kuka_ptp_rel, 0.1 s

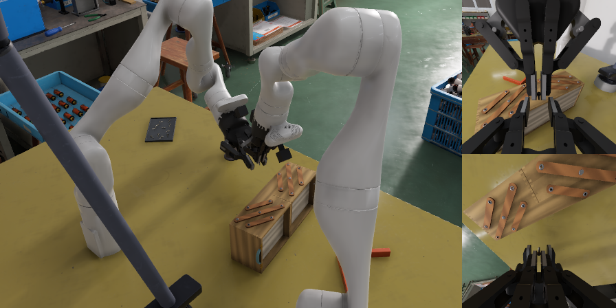R joints 31 26 -22 96 4 41 18, 400 88 215, 11 31 -94, -94 34 0, 6. L joints 9 49 24 107 -65 98 -15, 409 114 183, -32 -88 -35, -94 34 -1, 30. Camera -348 -544 945, 57 56 -60, 68 -73 -4

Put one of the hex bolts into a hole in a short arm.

R: PTP_REL {A1 -0.21, A2 -0.31, A3 -0.09, A4 0.51, A5 -0.11, A6 -0.20, A7 0.13}
R: GRIP(3.1)
L: PTP_REL {A1 -0.45, A2 0.18, A3 0.08, A4 -0.34, A5 0.34, A6 0.27, A7 0.09}
